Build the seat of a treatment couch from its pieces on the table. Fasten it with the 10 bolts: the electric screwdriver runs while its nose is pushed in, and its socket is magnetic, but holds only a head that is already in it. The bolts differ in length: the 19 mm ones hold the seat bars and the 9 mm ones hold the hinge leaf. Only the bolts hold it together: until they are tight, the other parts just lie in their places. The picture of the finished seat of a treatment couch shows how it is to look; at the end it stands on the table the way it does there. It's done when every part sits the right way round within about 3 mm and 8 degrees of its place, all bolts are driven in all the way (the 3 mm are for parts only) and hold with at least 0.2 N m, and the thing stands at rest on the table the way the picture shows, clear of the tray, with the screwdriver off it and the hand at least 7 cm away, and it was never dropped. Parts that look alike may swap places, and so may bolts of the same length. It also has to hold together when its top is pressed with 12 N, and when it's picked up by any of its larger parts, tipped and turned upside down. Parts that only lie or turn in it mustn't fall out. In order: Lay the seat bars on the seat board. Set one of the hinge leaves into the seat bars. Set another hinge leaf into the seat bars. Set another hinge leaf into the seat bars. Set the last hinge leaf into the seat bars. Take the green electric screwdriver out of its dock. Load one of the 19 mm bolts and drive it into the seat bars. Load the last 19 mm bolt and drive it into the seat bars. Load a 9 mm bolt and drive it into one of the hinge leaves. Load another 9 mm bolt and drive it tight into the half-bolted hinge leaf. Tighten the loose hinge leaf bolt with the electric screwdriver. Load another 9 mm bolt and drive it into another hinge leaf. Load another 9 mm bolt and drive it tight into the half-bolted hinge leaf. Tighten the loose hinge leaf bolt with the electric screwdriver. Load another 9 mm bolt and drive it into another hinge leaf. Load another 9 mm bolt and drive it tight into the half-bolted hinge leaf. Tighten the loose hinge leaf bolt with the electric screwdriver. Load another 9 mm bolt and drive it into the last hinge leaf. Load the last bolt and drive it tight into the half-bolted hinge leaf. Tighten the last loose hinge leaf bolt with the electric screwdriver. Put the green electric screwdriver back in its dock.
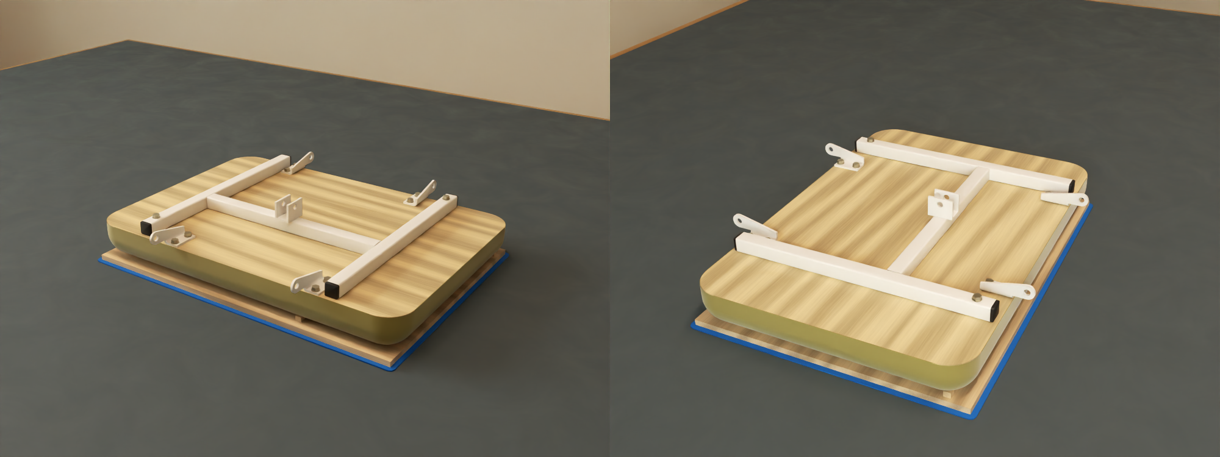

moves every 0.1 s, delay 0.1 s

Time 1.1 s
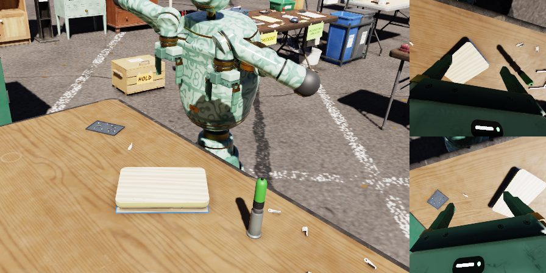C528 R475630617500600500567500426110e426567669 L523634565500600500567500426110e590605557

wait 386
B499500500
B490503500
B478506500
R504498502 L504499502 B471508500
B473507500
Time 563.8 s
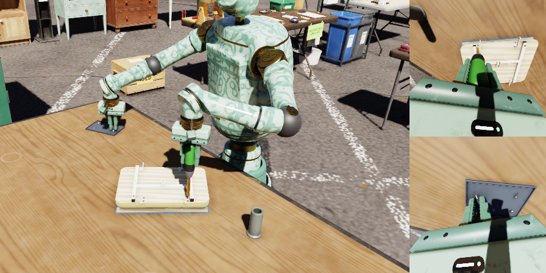C528 R412707655500599512400500501010e450649711 L500665520500600500403500523033e571625521

R500502500
R500501500
hold
R501501501
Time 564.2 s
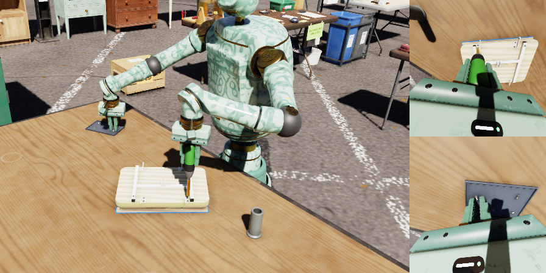C528 R412709655500599512400500501010e450650711 L500665520500600500403500523034e571625521

hold
R500501500
hold
hold
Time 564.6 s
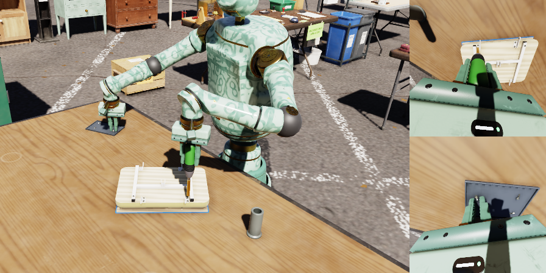C528 R412709656500599512400500501010e450650711 L500665520500600500403500523034e571625521

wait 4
R501499501
hold
hold
R500500500
hold
hold
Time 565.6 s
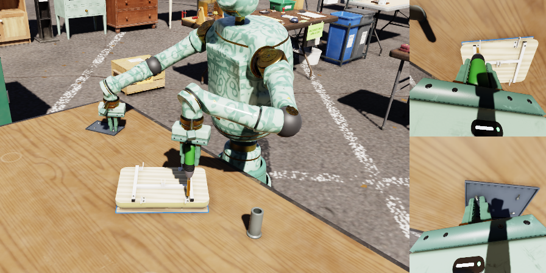C528 R412709656500599512400500501010e450650711 L500665520500600500403500523034e571625521

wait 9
R501499501500500500497
hold
R500500500
R500500500500500500497
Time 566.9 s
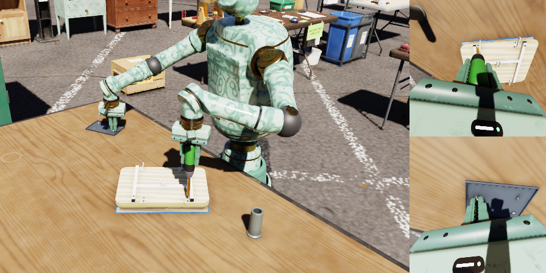C528 R412709656500599512400500501005e450650711 L500665520500600500403500523033e571625521

hold
hold
hold
hold
R500499500499500500509
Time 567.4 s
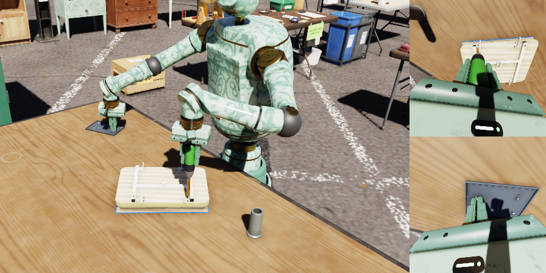C528 R412709655500599512400500501002e450650711 L500665520500600500403500523033e571625521

hold
R501500501500500500500
R501500501
hold
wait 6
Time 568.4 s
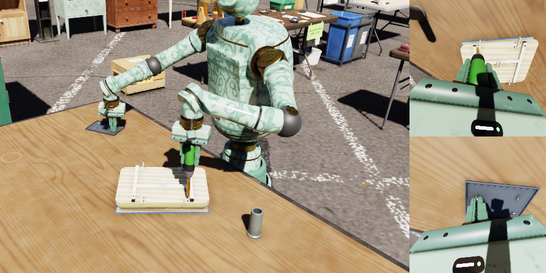C528 R412709655500599511400500501002e450650711 L500665520500600500403500523034e571625521

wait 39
R500497500500500500490 L499498503
R501489500499500500500 L495497510501502500500
R503478498497501501500 L491496520503504499500
R510468492488503502500 L485495532504506499500
R518463484479505504500 L481493541505507500500
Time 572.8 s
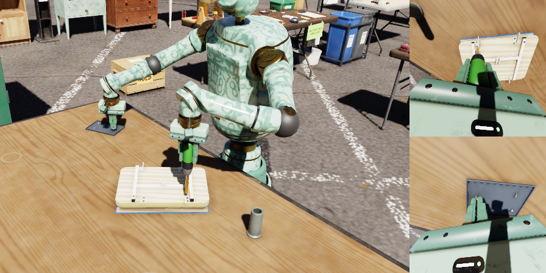C528 R412705655499600509400499502002e450648713 L498665524500600502403500526034e568625521

R526464479473506504500 L478492546505509500500
R534469476470506504500 L477492547506509499500
R541479475469506503500 L477493547506509499500
R545488475469506503500 L477492547506509500500
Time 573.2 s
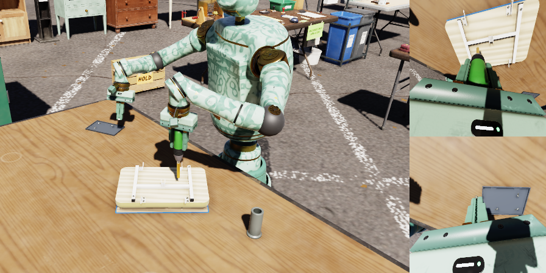C528 R422690647492597475401495511002e453649727 L489662542502600509407499537033e556625523

R547494476470506502500e541528529 L477492547506509501500
R547496476471505502500 L477492547507508501500
R544499473476504501500 L477492546507508500500e465506517
R539503470483503501500 L477492545506508500500
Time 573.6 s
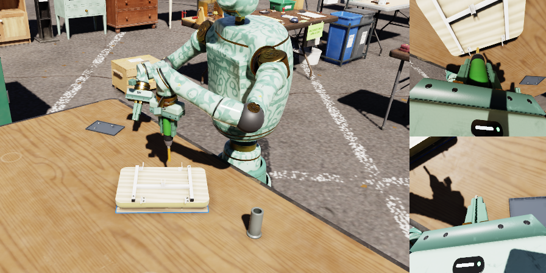C528 R441687637486578439402498521002e469659739 L479660561504598518412495548034e542626528

R530509471490501500500 L476493546506508501500
R522511475e518521480 L477493547506508502500
R515509481499500500500 L477493547507509502500
R510506487 L477493547507509502500
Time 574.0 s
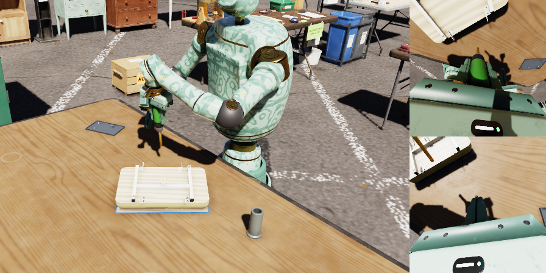C528 R454690625484567427403502523002e479670734 L469657581506597525419490557034e527627536

L478492545507508502500
L479493543506507502500
L483497537505506502500e479507528
L488503530504504502500
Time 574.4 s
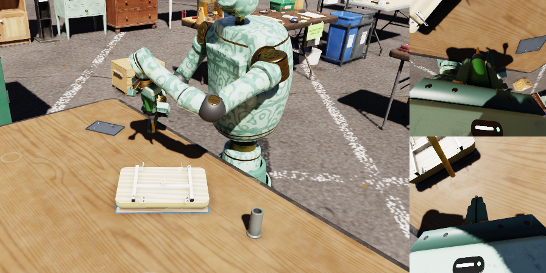C528 R456692622484567427403502523002e481672731 L459655600508594534427483566033e514628548

L495509518502502501500
L499511509
hold
hold
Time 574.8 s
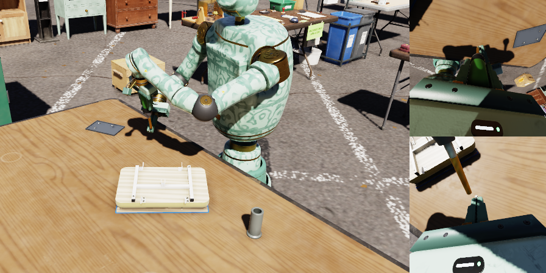C528 R456692622484567427403502523002e481672731 L456658609508593536430480568033e510632555

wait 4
L501499500
hold
hold
L500499500
hold
hold
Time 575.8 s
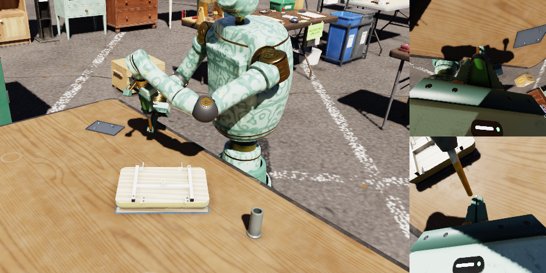C528 R456692622484567427403502523002e481672731 L456659609508593536429480568033e510632555

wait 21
L499499501501501501500
L497499501501503501500
L497500502500504501500
L497500502500503501500
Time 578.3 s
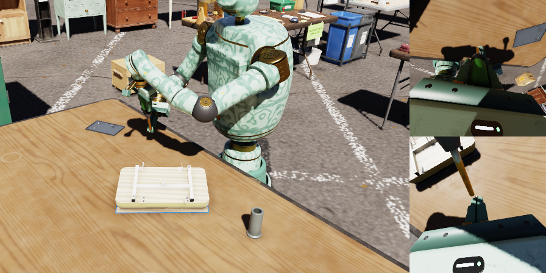C528 R456692622484567427403502523002e481672731 L455659609508593537431479570033e510633556

L497500502500503502500
L497499501
R501499500 L498500501501502501500
hold
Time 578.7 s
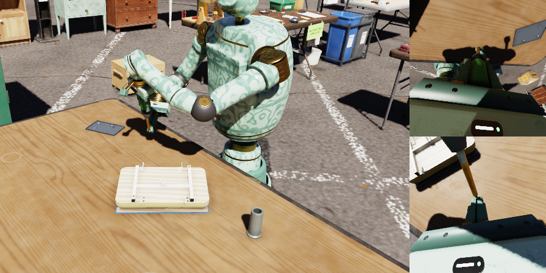C528 R456692622484567427403502523002e481672731 L453659609508593536435478572033e509633557

L501500501
L501500501
hold
hold
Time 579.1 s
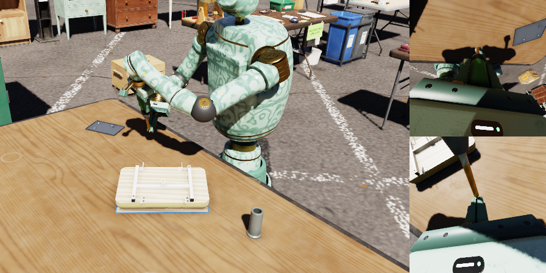C528 R456691622484567427403502523002e481672731 L453660610508593537435477573033e509634558

L501499501
hold
hold
L500500500
hold
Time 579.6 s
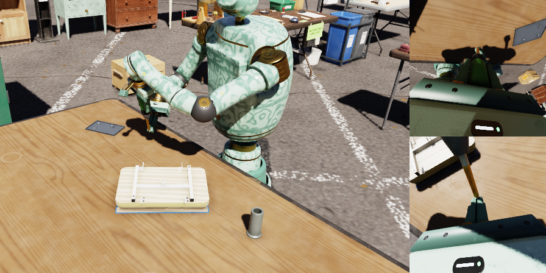C528 R456692622484567427403502523002e481672731 L453660610508593537435477573033e509634558

hold
L501500501499498499500
L501500501499496499500
L501500501500496498500
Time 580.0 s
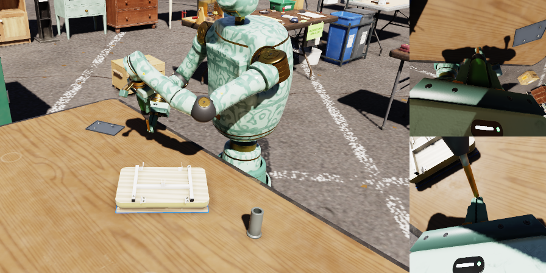C528 R456692622484567428403502523002e481672731 L453660610508593536434478572033e509634558

L501500501500496498500
L501500501500496498500
L501500501500495498500
L501500500500495498500
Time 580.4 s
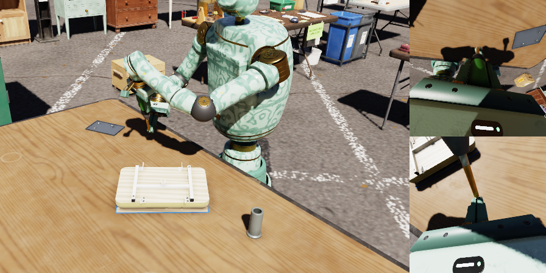C528 R456692622484567428403502523002e481672731 L453660610508593536429480567033e509633558

L501500501500496499500
L501501501499496499500
L501501501499496498500
L501500500500497499500
